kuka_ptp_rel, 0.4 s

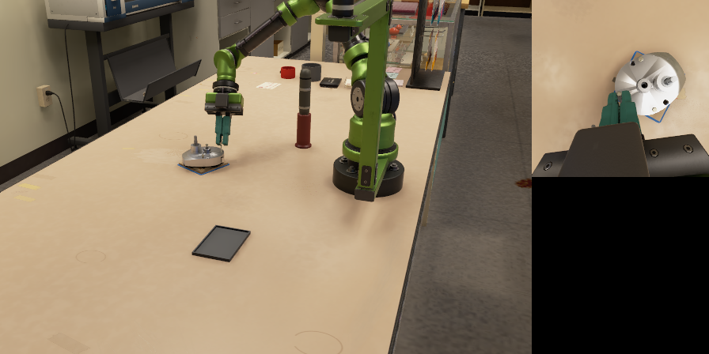R joints 52 45 50 103 -23 67 -126, 385 2 62, -12 51 -85, 97 22 -1, 6. Camera -180 1260 576, 30 -86 -41, -94 -33 0

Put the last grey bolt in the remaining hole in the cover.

PTP_REL {A1 -0.15, A2 0.35, A3 -0.21, A4 0.14, A5 -0.03, A6 -0.55, A7 0.15}
GRIP(4.0)
